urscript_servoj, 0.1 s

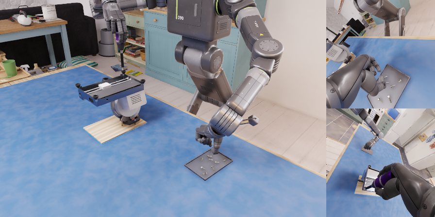R joints 77 38 -58 110 89 -78 -2, 419 -58 345, -1 2 -100, 33 94 1, 28, tips 15 27 124, 23 71 125, 5 70 125, -10 43 56, -22 42 51. L joints 56 50 -71 47 110 -94 -132, 408 420 36, -2 -3 -100, 54 84 -3, 4, tips 18 -33 106, 18 -61 108, 6 -43 74, -10 -40 66, -21 -39 60. Torso joints 345. Base. Camera 1058 834 621, -62 -62 -49, -71 70 0
servoj([1.3361, 0.6663, -1.0161, 1.9181, 1.5520, -1.3547, -0.0366]) # right
rq_move(181) # right
set_thumb([0.015, 0.027, 0.124]) # right
set_index([0.023, 0.071, 0.125]) # right
set_middle([0.005, 0.070, 0.125]) # right
set_ring([-0.010, 0.043, 0.056]) # right
set_little([-0.022, 0.042, 0.051]) # right
servoj([0.9699, 0.8726, -1.2439, 0.8221, 1.9190, -1.6396, -2.3020]) # left
rq_move(244) # left
set_thumb([0.018, -0.033, 0.106]) # left
set_index([0.018, -0.061, 0.108]) # left
set_middle([0.006, -0.043, 0.074]) # left
set_ring([-0.010, -0.040, 0.066]) # left
set_little([-0.021, -0.039, 0.060]) # left
set_torso([0.345])
set_base([0.000, 0.000, 0.0000])

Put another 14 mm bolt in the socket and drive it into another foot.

servoj([1.3309, 0.6704, -1.0169, 1.9266, 1.5487, -1.3507, -0.0341]) # right
rq_move(220) # right
set_thumb([0.018, 0.058, 0.112]) # right
set_index([0.022, 0.056, 0.120]) # right
set_middle([0.006, 0.056, 0.120]) # right
set_ring([-0.010, 0.042, 0.056]) # right
rq_move(246) # left
set_thumb([0.018, -0.033, 0.107]) # left
set_middle([0.006, -0.044, 0.074]) # left
set_ring([-0.010, -0.040, 0.065]) # left
set_base([0.000, 0.000, -0.0001])
